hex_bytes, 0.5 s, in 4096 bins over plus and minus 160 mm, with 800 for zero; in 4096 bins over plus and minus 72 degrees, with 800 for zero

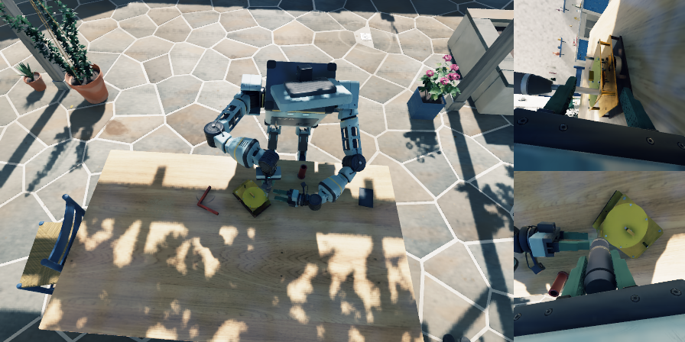R 59 1186 620, 2 100 1, -100 2 -1, 34. L 109 1349 635, -94 17 28, 16 99 -5, 66. Base. Camera 2187, 0 86 50, 100 0 0

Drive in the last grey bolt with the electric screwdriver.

8067F580E800800800C7B800800800800800800660800800800
